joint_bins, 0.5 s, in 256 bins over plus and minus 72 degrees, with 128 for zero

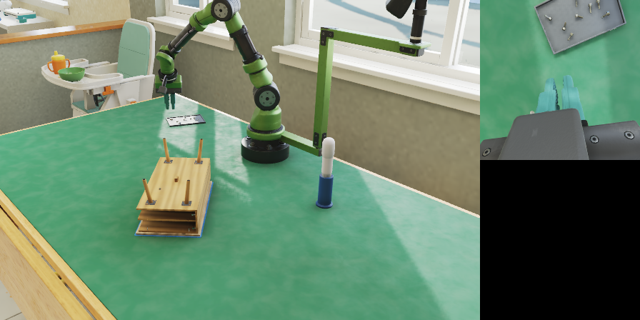R joints 39 20 -28 113 -23 46 58, 130 -392 109, -19 -27 -95, -81 59 -1, 11. Camera 1105 1139 717, -59 -68 -42, -76 66 0

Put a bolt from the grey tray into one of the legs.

150 150 128 114 142 121 124 29
